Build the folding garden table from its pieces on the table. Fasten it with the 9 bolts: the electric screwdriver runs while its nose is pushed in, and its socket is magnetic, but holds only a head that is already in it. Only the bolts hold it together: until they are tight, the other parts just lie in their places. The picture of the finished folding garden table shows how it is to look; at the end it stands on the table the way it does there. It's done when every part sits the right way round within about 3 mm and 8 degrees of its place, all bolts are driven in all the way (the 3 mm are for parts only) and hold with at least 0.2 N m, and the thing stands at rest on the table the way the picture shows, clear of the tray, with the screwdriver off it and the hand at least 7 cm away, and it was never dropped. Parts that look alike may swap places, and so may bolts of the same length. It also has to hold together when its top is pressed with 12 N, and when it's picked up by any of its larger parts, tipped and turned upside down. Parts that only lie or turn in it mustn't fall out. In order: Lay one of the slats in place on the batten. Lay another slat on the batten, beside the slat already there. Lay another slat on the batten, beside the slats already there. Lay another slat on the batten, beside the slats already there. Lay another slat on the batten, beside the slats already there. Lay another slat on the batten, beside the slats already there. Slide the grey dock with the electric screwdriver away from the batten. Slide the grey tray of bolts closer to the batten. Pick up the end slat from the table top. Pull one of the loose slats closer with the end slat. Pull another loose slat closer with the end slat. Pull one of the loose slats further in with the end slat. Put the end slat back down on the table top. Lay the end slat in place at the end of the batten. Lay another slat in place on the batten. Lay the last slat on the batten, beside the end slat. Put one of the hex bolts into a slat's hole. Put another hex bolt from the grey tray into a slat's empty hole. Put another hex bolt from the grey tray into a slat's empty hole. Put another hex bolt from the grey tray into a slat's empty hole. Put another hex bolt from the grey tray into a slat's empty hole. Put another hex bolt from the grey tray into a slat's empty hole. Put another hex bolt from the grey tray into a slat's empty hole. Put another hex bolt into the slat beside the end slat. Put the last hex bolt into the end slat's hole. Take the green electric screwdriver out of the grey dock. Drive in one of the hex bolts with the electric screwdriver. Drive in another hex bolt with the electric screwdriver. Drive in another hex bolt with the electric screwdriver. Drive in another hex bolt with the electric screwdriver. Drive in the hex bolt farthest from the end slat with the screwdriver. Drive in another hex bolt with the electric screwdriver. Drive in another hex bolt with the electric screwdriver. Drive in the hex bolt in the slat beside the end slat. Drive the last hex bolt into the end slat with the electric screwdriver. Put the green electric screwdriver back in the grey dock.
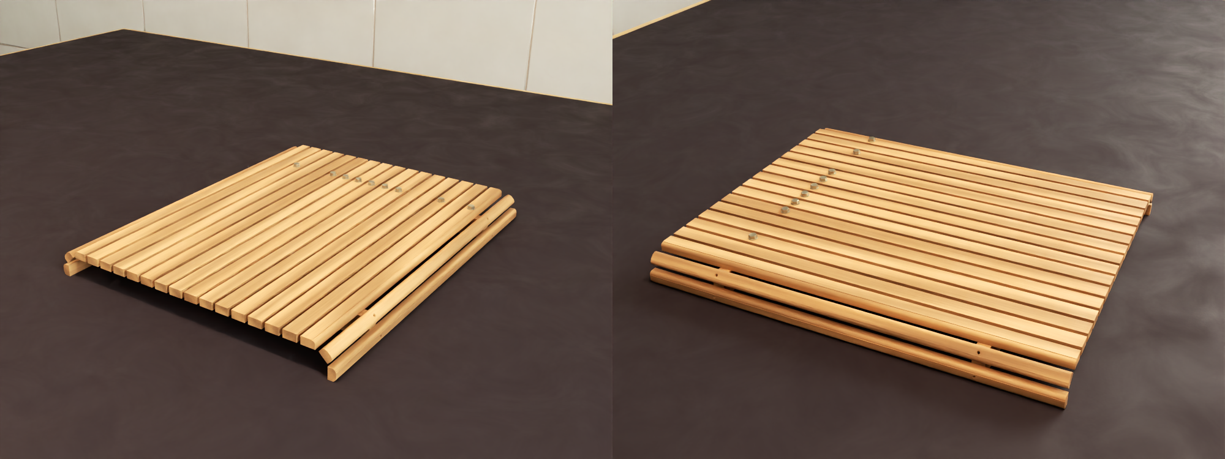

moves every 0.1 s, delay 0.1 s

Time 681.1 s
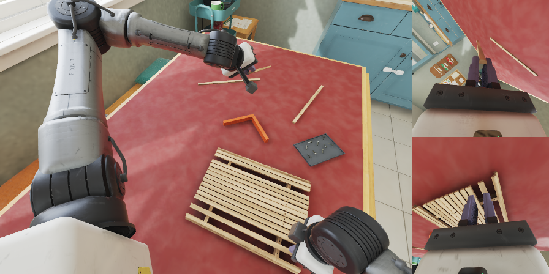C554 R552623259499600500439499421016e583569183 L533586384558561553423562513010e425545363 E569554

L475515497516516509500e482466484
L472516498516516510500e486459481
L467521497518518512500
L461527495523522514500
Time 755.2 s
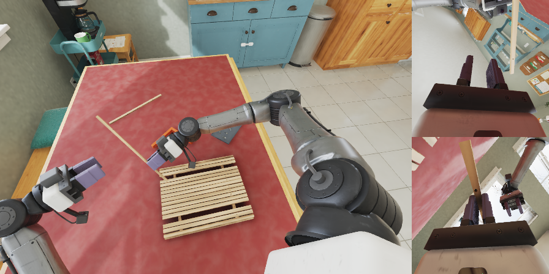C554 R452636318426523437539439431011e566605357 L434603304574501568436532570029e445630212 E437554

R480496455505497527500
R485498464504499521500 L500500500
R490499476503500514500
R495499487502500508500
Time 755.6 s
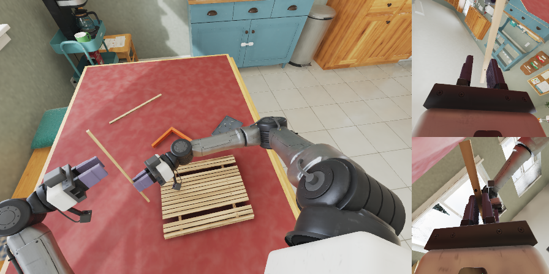C554 R441635298424500435560461430011e556626345 L430603301573501568436532569029e442631210 E437554

hold
hold
R500500500
hold
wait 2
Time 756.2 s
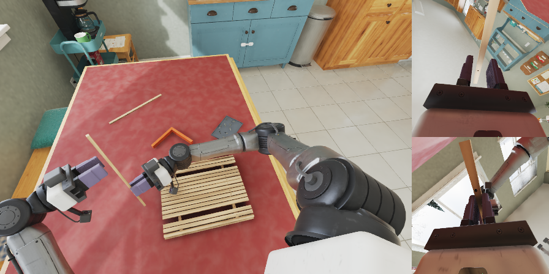C554 R444635299424498435562465429011e559630343 L434603304574501568436532570029e446631212 E437554

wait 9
E513500
E541500
E576500
E606500
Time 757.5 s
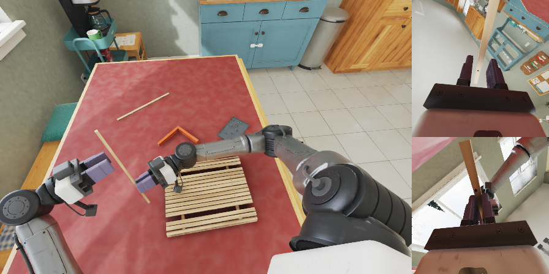C554 R448635301422498438559465427011e565630341 L438604307576501565438532572029e446631215 E444554

E623500
E622500
E603500
E568500
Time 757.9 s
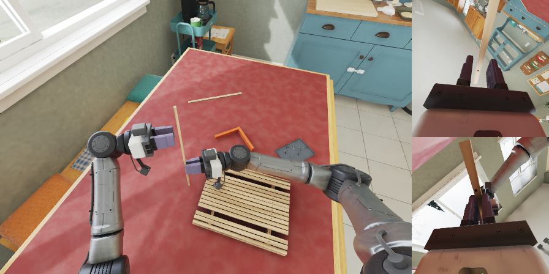C554 R483635317402498480519465408011e605630300 L476603327597501523478532592029e442631241 E470554

hold
hold
hold
hold
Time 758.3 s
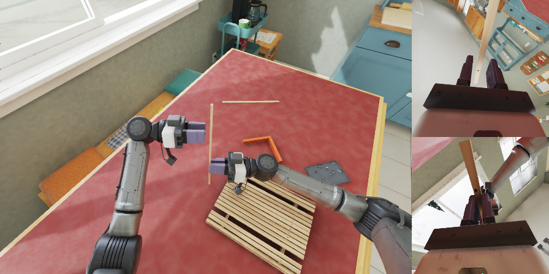C554 R507634318400498504497465406011e621629273 L503602329600501500500532595029e449630253 E480554

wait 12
L500500500500500500492
L502500500
L504500500
L506500500
L509500500
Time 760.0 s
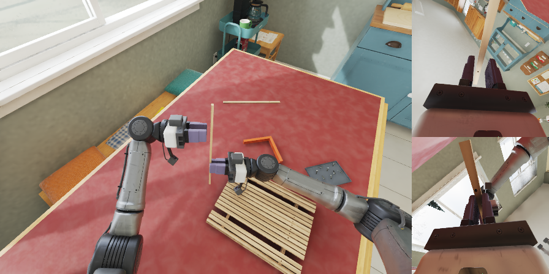C554 R507634318400498504497465406011e622629272 L504602329600501500500532595021e450630253 E480554

L509500499
L508499499
hold
L502500500
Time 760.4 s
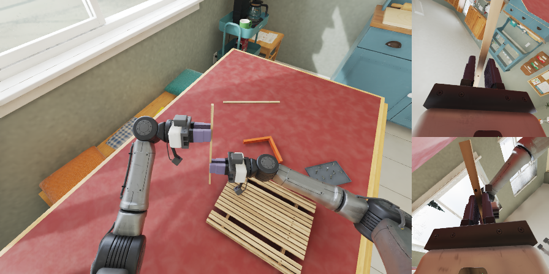C554 R507634318400498504497465406011e622629272 L507602328600500499500532595021e452630253 E480554

L500500500500500501478
hold
L500500500
hold
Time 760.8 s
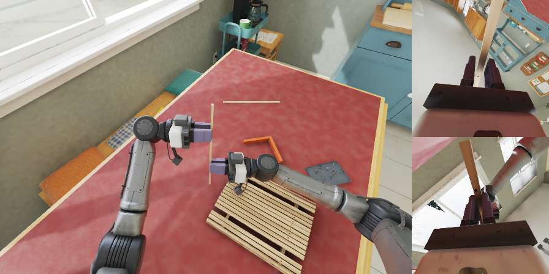C554 R507634318400498504497465406011e622629272 L507602328600501499500532595021e452630254 E480554

hold
hold
R500500500500500500500
hold
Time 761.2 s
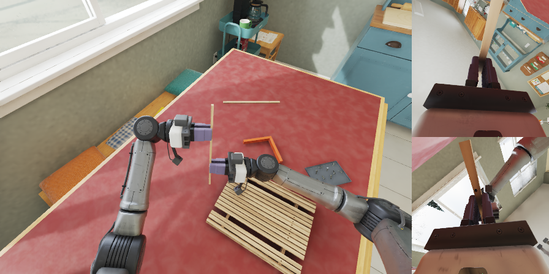C554 R507634318400498504497465406011e622629272 L508602328600501499500532595010e452630254 E480554

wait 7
R500500500500500500514
R500500500500500500509
hold
hold
hold
hold
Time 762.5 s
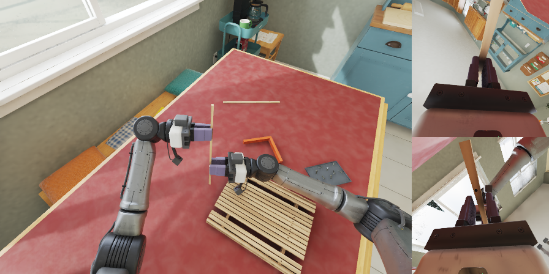C554 R507634318400498504497465406019e622629272 L508602328600501499500532595010e452630254 E480554

R501500500500500500510
R505500500
R512500500
R522500499
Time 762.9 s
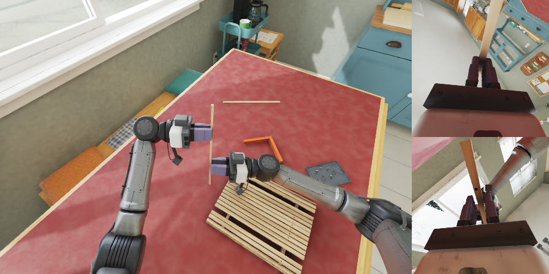C554 R508634318400498504497465406020e622629272 L508602328600501499500532595010e452630254 E480554

R527499499
R524500498
R516500499
R507500500
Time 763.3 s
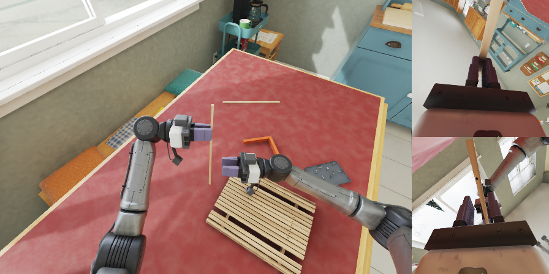C554 R518634317400498504497465406030e628627267 L508602328600501499500532595010e452630254 E480554

R502500500
hold
hold
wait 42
R500498500 L500499500
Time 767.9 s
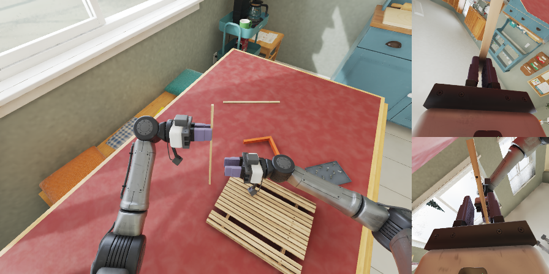C554 R519634317400498504497465406030e630626265 L508602328600501499500532595010e452630254 E480554

R500493500 L500496500
R500484500 L499492499
R500471500 L499490497
R500460500 L499491496
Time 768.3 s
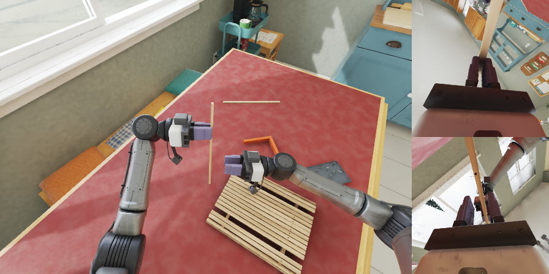C554 R519629317400498504497465406030e630625266 L507600328600501499500532595010e452630254 E480554

R501451500 L499493496
R500447500 L499495497
R500450500 L499497498
R500458500e507471514
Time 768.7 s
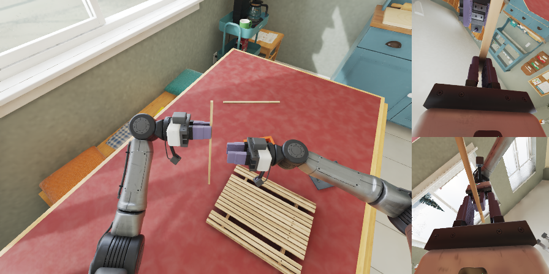C554 R519609317400498504497465406030e635614272 L507597326600501500500532595010e451630254 E480554

R500470500
R500481499
R500491500
hold
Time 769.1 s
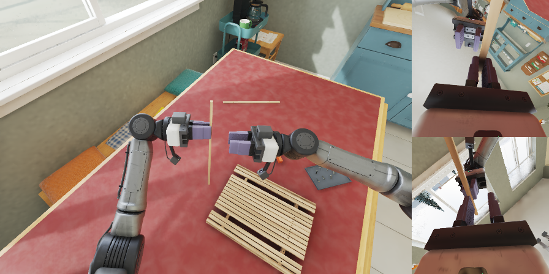C554 R519597317400498504497465406030e637604277 L507597326600501499500532595010e451630254 E480554

R500500500
hold
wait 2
B499499497
B494495486
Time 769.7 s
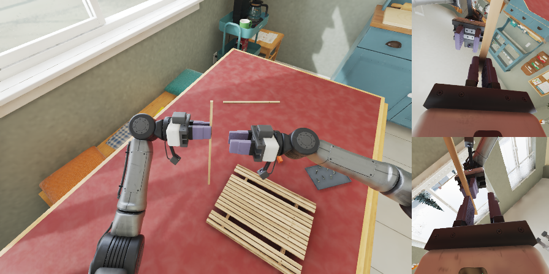C554 R520597317400498504497465406030e637604277 L507597326600501499500532595010e451630254 E480554

L501500500 B486490470
B478484454
R504501498 B473478442
B470474433
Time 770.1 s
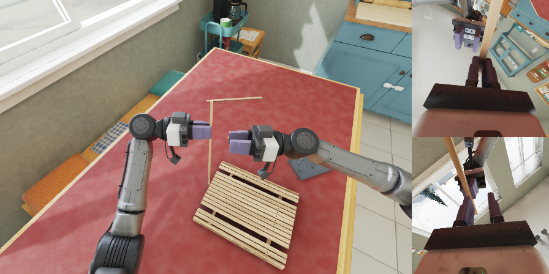C555 R530601315401498510491465407030e645608267 L518601325600501493506532595010e458634256 E480554

B469472428
B471471429
B475471433
B480474443
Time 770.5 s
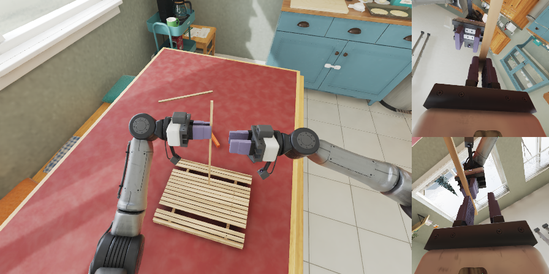C554 R523598317400498507494465407030e635605277 L511598327600501496503532595010e449630255 E480554

L498499501500500500500 B485479455
B491486471
L497500500 B497494487
hold
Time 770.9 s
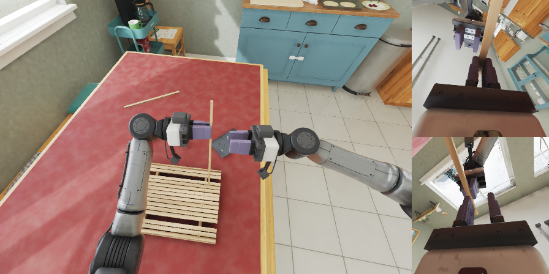C554 R519599318400498505496465406030e635606277 L506599327600501498501532595010e448631255 E480554

hold
hold
hold
hold
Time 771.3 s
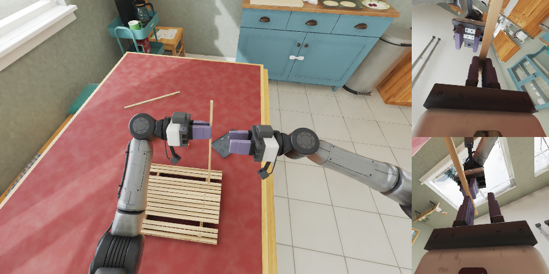C554 R518599318400498504497465406030e635606277 L505599327600501499501532595010e449631255 E480554

hold
hold
hold
hold
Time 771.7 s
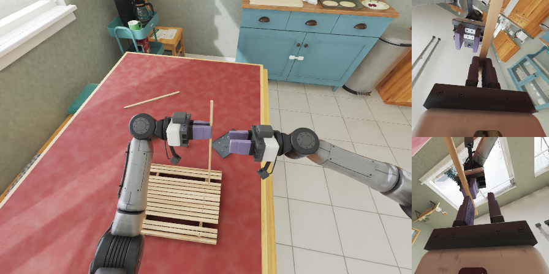C554 R518599318400498504497465406030e635606277 L505599327600501499501532595010e449631255 E480554

hold
hold
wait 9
R504502500498500498500 L500501499501500502500
R509504499494500494500 L499502498502500506500
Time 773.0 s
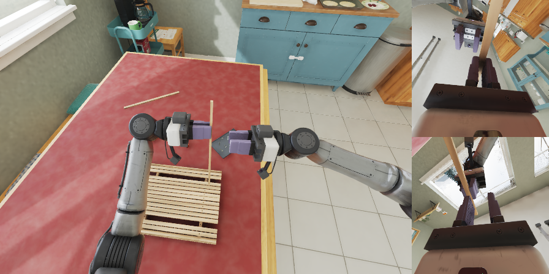C554 R518599318400498504497465406030e635606277 L505599327600501499501532595010e449631255 E480554

R519508497488501488500 L498504497504501514500
R529513496482503482500 L496507496506502522500
R538517496478505477500 L495513494509502529500
R543520496475507475500 L493519492510503533500
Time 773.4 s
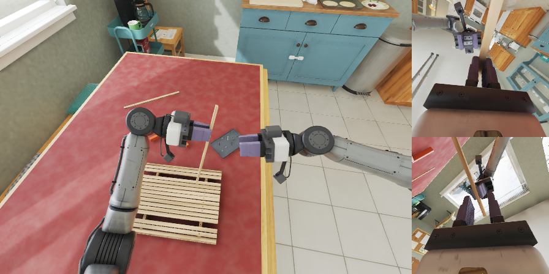C554 R527603317402519506485449416030e642593275 L504601325597525498495525597010e444628256 E480554

R546524496474511473500 L492526492509504534500
R548527497473514471500 L491533493509505534500
R549529498474516470500 L490542493508507535500
R549530497476519469500 L489550493507508536500
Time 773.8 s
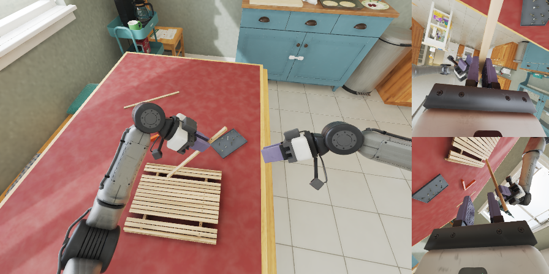C554 R546613315418557506449434444030e649577267 L501613322573568500494507600010e435621259 E480554

R549531497479522469500 L489554494506508534500
R548532496482523469500 L491555495506507530500
R545532495485524470500 L492554495504506526500
R542530493487525471500 L493553495503506523500
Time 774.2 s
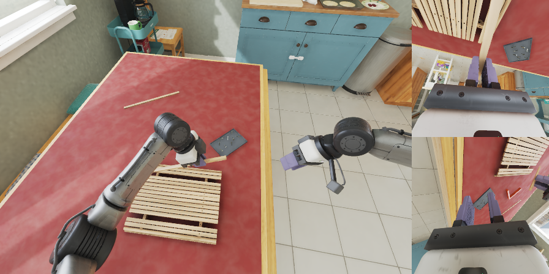C554 R567626314453588505412454484030e652572262 L497636320534594501504498600010e432619260 E480554

R538529490490524473500 L494549497502505520500
R534527488493523475500 L495544497502504517500
R525522489496518480500 L497533498501503513500
R516515492498512486500 L498521499501503509500e504499502
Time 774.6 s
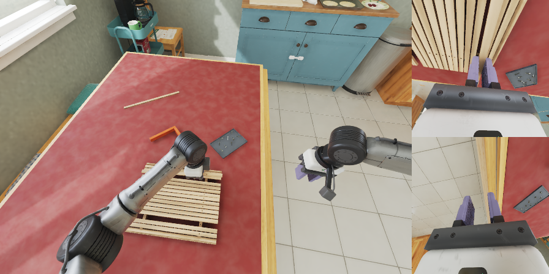C554 R583637309490599503403490521030e651573262 L494656318507600502511497599010e435621260 E480554

R508508496499506493500 L499509500
hold
hold
R500500499
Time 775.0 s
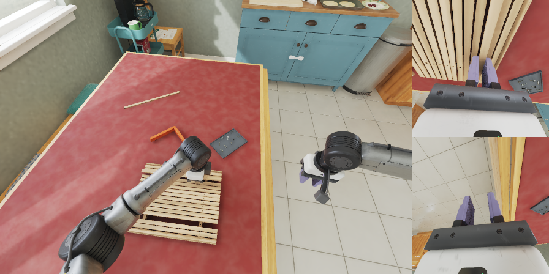C554 R586640308500600503404499528030e651574263 L494660318502600503513497599010e436621260 E480554

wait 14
L500501500
L500502500
L500504500
L500505500500499500500
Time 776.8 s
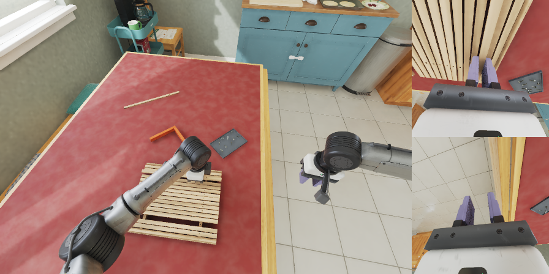C554 R586640308499600502404499528030e651574263 L494660318502600503513497599010e436621260 E480554

L500506501
L500506501
L500506500
L500504500
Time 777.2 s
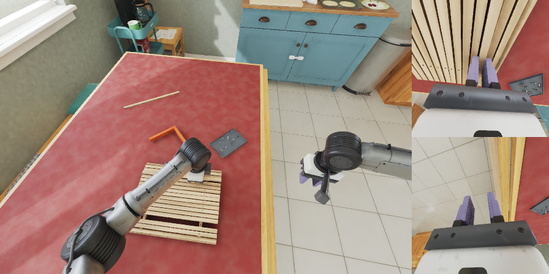C554 R586640308499600502404499528030e651574263 L494663318502600503512497599010e437622260 E480554

hold
L500500500
hold
hold
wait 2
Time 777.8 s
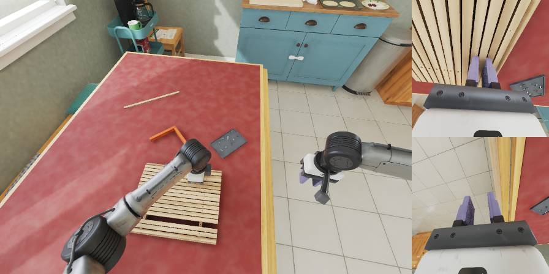C554 R586640308499600502404499528030e651574263 L494664318502600503512497599010e437622259 E480554

hold
hold
hold
hold
hold
L500500500500500500515
L500500500500500500505
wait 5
L500495500
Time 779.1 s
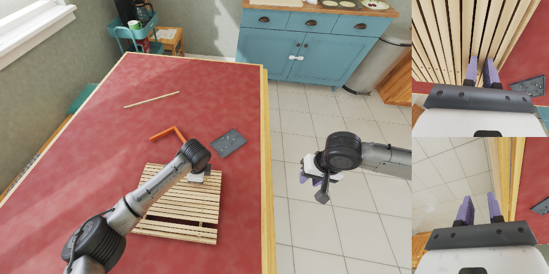C554 R586640308499600502404499528030e651574263 L494664318502600503512497599015e437622259 E480554

L500488500
L500479501
L500474501
L500476500
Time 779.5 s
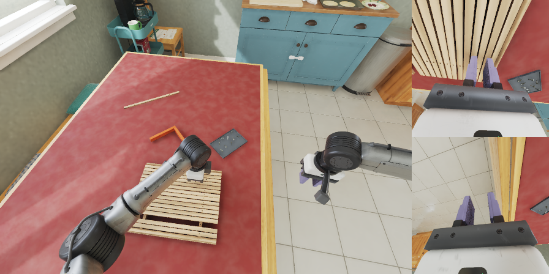C554 R586640308499600502404499528030e651574263 L494658318502600503512497599015e436621260 E480554

L500482500
L500491500
hold
L500500499
